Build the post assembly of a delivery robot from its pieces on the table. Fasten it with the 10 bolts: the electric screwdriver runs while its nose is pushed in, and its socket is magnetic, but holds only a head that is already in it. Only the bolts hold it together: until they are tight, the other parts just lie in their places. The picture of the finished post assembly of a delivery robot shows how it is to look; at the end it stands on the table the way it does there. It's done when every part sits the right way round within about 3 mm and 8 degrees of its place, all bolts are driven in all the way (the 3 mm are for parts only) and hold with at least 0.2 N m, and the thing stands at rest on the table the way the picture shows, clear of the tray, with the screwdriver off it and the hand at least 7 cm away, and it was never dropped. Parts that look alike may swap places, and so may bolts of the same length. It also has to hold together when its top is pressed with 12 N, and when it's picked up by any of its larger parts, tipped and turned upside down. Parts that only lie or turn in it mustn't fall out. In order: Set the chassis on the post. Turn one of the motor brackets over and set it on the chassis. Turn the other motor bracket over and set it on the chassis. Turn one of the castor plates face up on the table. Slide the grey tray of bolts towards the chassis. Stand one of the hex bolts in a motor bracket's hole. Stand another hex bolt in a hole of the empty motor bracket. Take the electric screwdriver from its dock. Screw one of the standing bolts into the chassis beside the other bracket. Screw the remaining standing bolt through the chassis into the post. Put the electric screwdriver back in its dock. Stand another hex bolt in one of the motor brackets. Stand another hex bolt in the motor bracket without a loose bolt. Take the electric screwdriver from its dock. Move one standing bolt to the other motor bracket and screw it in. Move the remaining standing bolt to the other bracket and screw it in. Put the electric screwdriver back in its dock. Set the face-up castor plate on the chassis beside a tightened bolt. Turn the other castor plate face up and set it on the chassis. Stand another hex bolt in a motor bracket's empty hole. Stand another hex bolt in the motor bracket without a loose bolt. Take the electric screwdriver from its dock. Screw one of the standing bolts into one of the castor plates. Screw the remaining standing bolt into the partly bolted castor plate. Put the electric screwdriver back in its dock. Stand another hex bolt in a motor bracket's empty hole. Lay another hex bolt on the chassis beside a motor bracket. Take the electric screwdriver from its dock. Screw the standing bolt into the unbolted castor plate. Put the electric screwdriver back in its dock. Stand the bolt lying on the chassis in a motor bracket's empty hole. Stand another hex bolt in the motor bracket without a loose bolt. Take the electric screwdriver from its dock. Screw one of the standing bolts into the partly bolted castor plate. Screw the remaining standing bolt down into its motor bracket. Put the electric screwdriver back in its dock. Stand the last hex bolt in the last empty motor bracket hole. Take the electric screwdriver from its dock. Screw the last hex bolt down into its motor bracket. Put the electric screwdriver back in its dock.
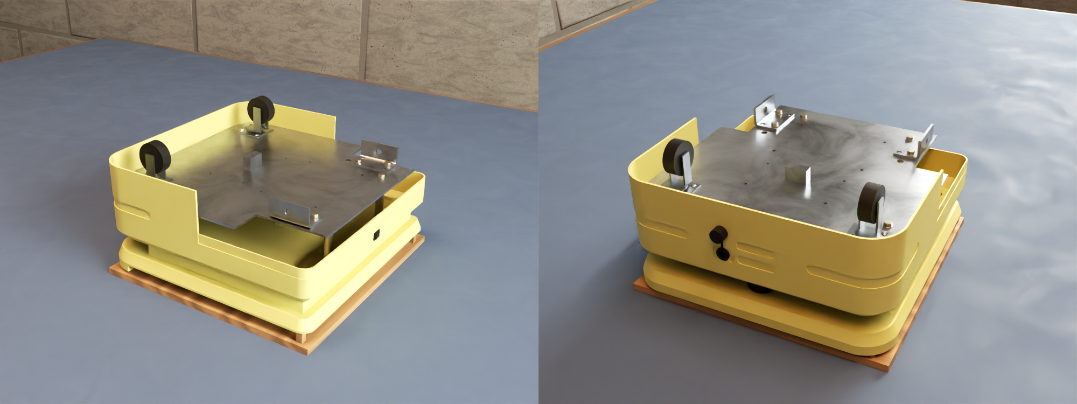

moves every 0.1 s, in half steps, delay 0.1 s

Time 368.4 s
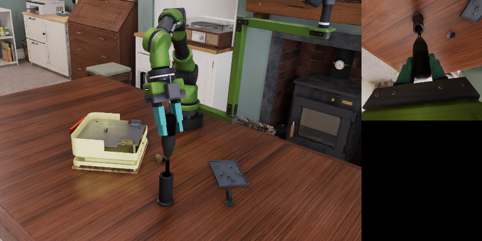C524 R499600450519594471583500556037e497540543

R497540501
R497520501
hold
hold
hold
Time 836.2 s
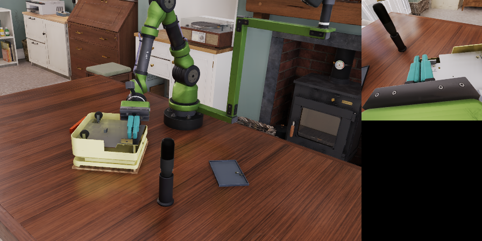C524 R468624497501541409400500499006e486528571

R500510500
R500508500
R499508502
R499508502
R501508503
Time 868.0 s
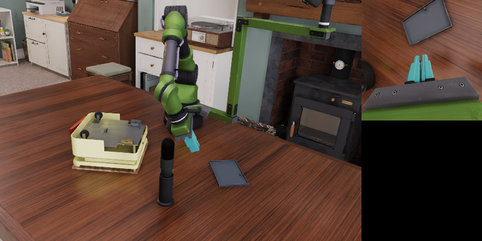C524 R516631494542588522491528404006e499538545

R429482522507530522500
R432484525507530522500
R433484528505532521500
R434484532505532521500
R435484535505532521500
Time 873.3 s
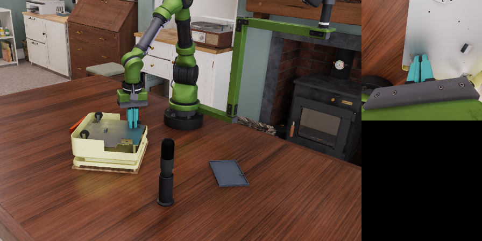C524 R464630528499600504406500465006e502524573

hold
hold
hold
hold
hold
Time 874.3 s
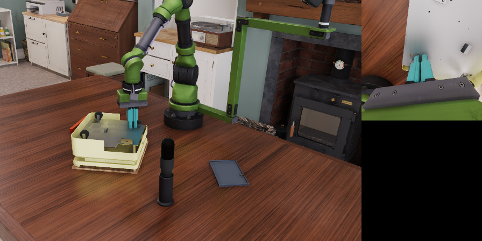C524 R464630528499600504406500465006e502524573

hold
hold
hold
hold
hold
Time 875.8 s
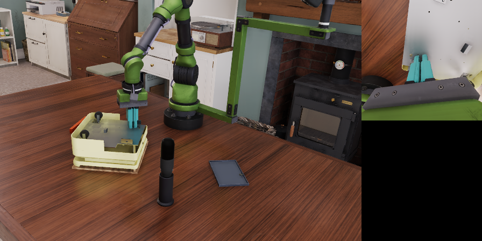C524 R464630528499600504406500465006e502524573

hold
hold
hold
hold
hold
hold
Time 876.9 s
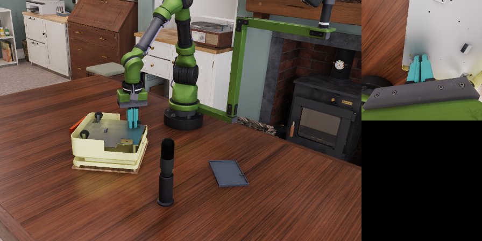C524 R464630528499600504406500465006e502524573

hold
hold
hold
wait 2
R501504498500500500514
R501504498500500500504
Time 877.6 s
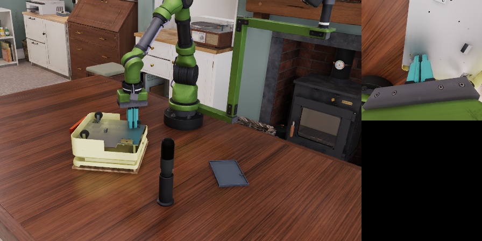C524 R464630528499600504406500465006e502524573

R501494498
R500470500
R500450494499496502500
R504450478499484504500
R508460462498472506500
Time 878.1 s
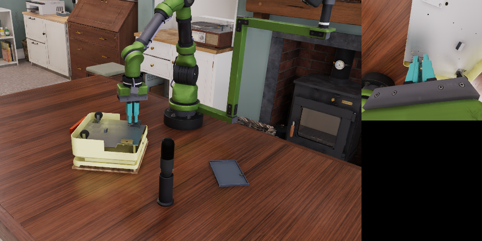C524 R464624527498600504407499462010e503523577

R511468449498466506500
R514472441500466506540
R518474438499466508540
R518476436499464508540
R518478436499464508540
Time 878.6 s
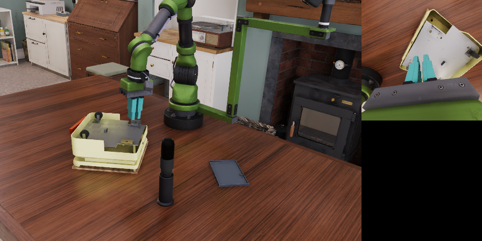C524 R468615512491600501423493436018e505523575

R518480436499466508534
R520480437501466509500
R520482437501466509500
R521482435501464509500
R523482436503464508500
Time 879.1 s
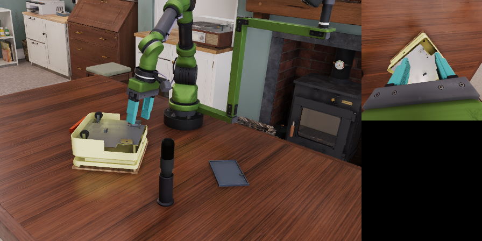C524 R473610495483599497448489415060e505526567

R525482437503466510500
R524482438503466510500
R526482439503466510500
R526482439503466510500
R528482438505466510500
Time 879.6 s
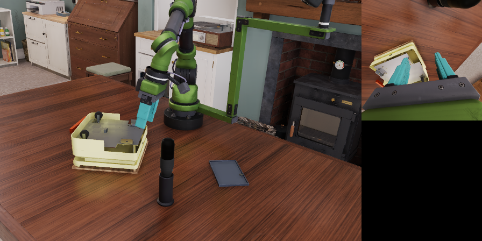C524 R479605479476597494479489403060e506530557

R528482438505466510500
R529484441505466510500
R531484441506466511500
R533482442506466511500
R532482444506468511500
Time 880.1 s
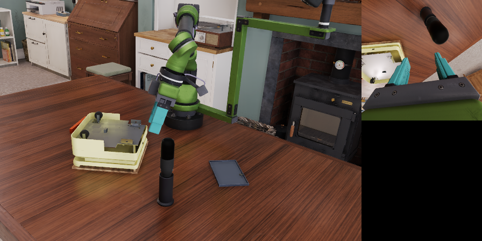C524 R487601463469595491511494401060e509536546

R530486451505472510500
R523488462505478508500
R519490473504484506500
R512494481502490505500
R505498491501494503500
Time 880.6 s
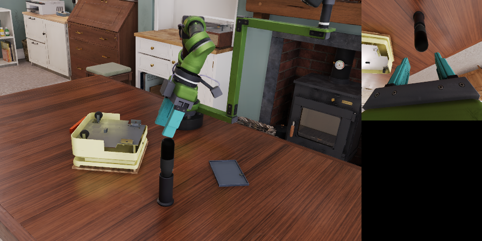C524 R494597452464593489531501405060e512545537

hold
hold
hold
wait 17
R500516500498500499500
R500538500
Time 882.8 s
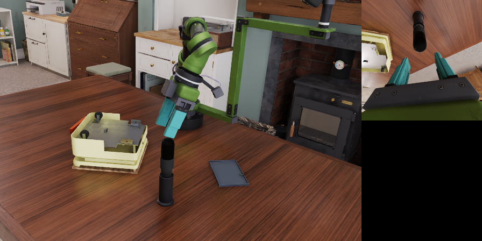C524 R494597451464593488533501406060e513546536

R499560502
R500572500498500499500
R500566500
R500552500
R502532501
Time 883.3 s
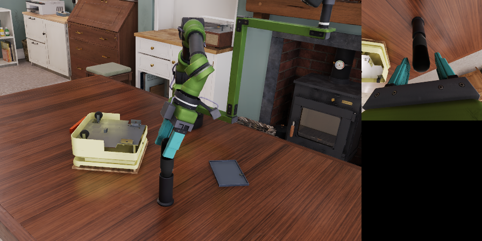C524 R494613452464593487533499406060e512546536

hold
hold
hold
hold
Re511500500
hold
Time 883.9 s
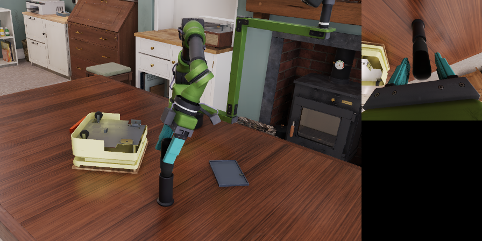C524 R494616452465593487533499406060e512546535

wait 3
R500502500500500500460
R500502500500500500460
R500500500500500500460
hold
hold
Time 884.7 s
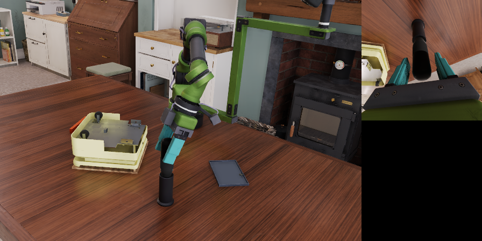C524 R494616452465593487533499406060e514546535

hold
hold
R500500500500500500460
R500500500500500500460
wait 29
R500490500
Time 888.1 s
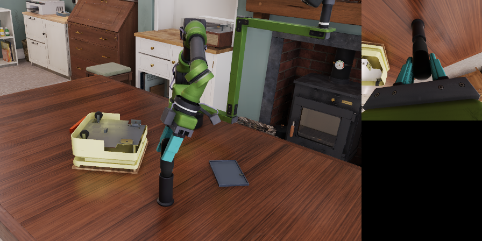C524 R494616452465593487533499406038e514546535

R500466500
R500434500
R500408500
R498398499500500500500
R496398500502498501500
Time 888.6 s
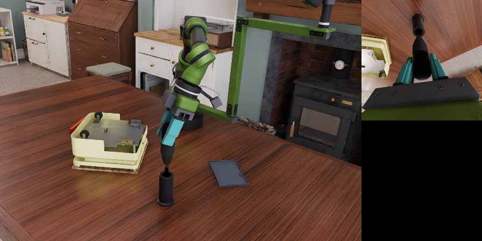C524 R494601452465593487533500406038e514545537

R481416516506496500500
R457444544515492499500
R434466565520488499500
R426482574522486500500
R425490578524484499500
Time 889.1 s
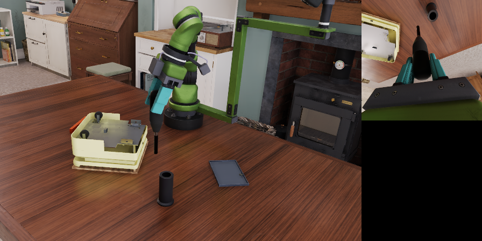C524 R484585462466594495540510409038e511541540

R424498580524484499500
R428504575522486498500
R440512567520488497500
R456518552516492498500
R477526532509496499500
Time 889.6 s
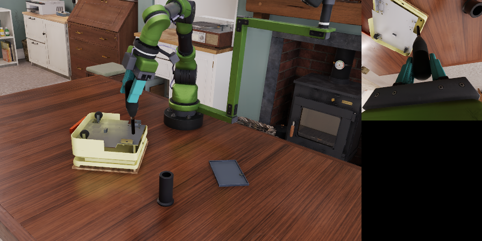C524 R466586481468594509552526418038e504534550

R494524515
R500512504
hold
R500498500500498500500
hold
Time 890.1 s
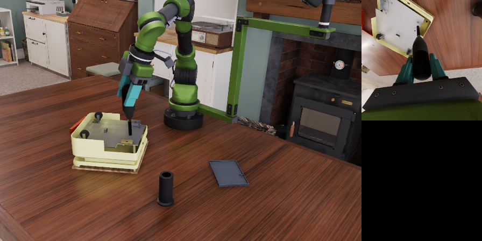C524 R465590484468594511552528419038e504533552

hold
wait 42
R504504501
R509510505
R508512507
R504512506
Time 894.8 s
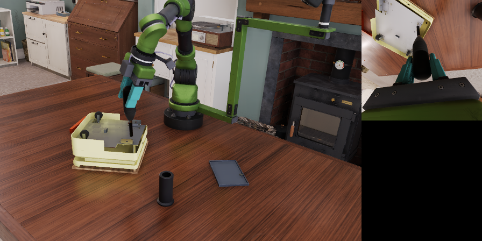C524 R466592484468594511553527420038e504532553

R500512504
R500512504
R500510504
R500508504
R499506502
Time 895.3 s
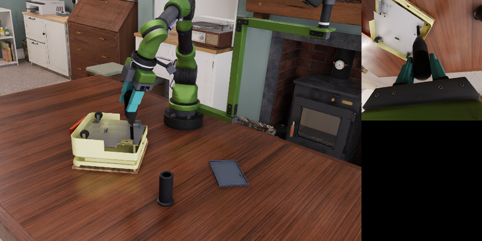C524 R466595486468594511553527420038e504532554

R499504502
R499502502
R499500502
R502502501501490496500
R503502499501476492500
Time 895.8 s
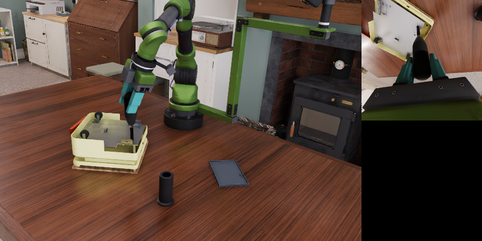C524 R466596486468594510554527420038e504531554

R503502499502466488500
R503502499501462487500
R503504499501462487500
R503504499502464488500
R503502499501464487500
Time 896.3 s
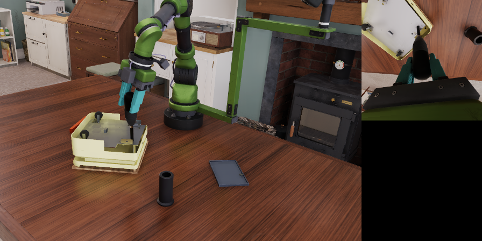C524 R466597486476597502578521442037e502530558

R504500500499464487500
R505502498501464487500
R503502497501464487500
R503502499501464486500
R504502500499464485500
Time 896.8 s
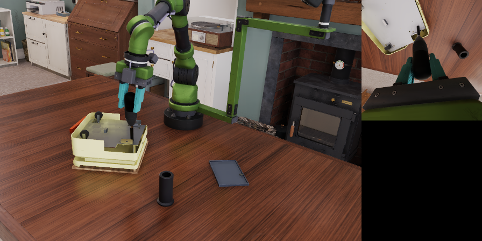C524 R467597485488599497595511471037e499529560

R504502500501464487500
R504502500501464487500
R504502501501464486500
R504502501499464485500
R504500501500474489500
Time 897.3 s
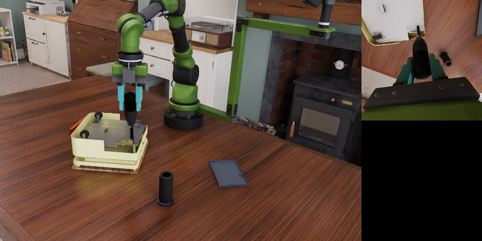C524 R468597485501600496600499505037e495530560

R503496499
R501492498
R501486496
R501476509487500499500
R499466530472500500500
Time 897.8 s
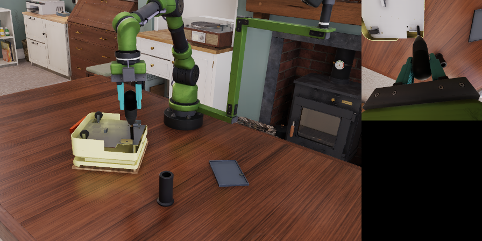C524 R469595485505600495599496513037e494531559

R496462543464500499500
R496464548464500499500
R497474535475500499500
R500488517489500500500
R501496503
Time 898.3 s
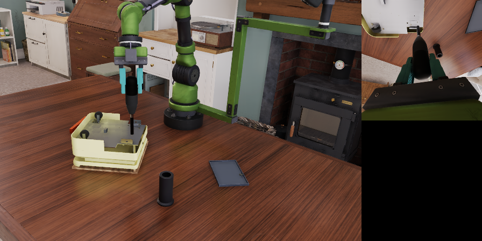C524 R468588494506594468599499514037e502523580

hold
hold
hold
hold
hold
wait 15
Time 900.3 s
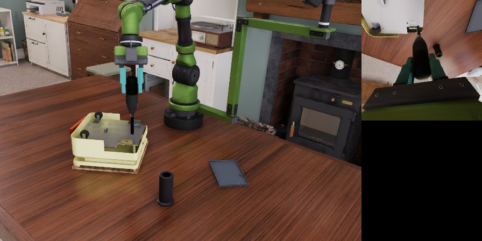C524 R468588494506594468599499514037e503522580

hold
hold
hold
hold
hold
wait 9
